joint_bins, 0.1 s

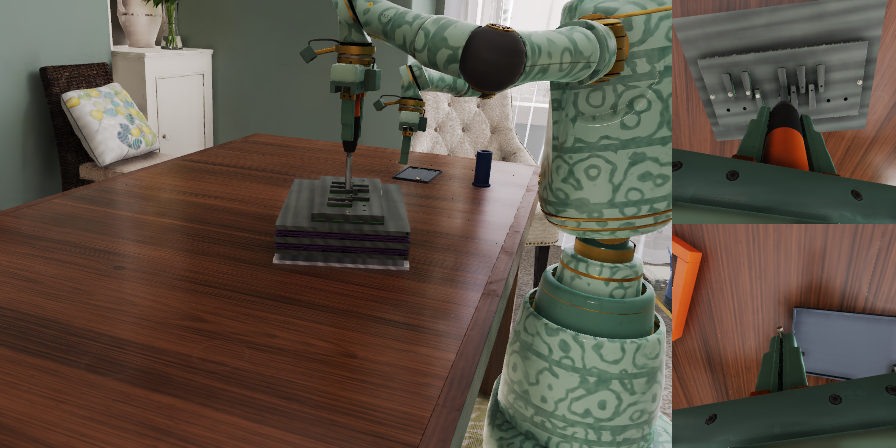R joints 76 30 -74 101 105 -105 85, 499 -86 56, 1 18 -98, 24 -96 -17, 2. L joints 94 70 -70 104 135 -128 79, 478 394 199, 0 0 -100, 0 -100 0, 30. Torso joints 240. Base. Camera 107 1447 391, 33 -89 -31, -93 -36 4

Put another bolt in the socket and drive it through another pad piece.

119 128 139 128 124 142 97 0 128 128 128 128 128 128 128 0 128 128 128 128
